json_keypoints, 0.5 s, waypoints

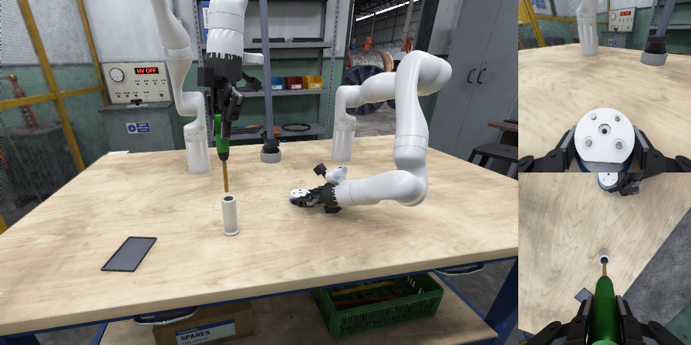R 521 -218 292, 7 -13 -99, 87 50 0, 29. L 405 25 18, -74 -53 -42, -58 81 0, 65. Camera 1072 -216 415, -91 13 -40, 16 99 -2
{"right": {"points": [512.2, -202.3, 410.4, 499.7, -230.6, 291.8, 542.5, -205.9, 291.7]}, "left": {"points": [493.9, 88.8, 68.3, 380.6, 60.1, 17.8, 430.2, -9.2, 17.8]}}

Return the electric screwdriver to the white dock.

{"right": {"points": [512.2, -201.4, 392.1, 512.1, -222.2, 273.5, 529.4, -212.1, 273.4]}, "left": {"points": [493.4, 89.5, 68.0, 382.0, 58.2, 17.2, 428.6, -6.4, 17.1]}}
